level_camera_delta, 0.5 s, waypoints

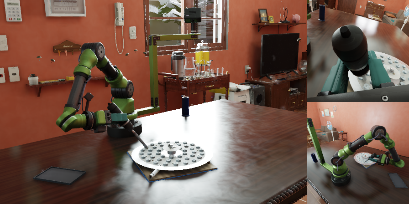R -136 316 1170, 78 15 61, 60 -41 -68, 36. Camera 1228, -1 21 98, 100 3 0

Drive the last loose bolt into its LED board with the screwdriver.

R492490500500499500490
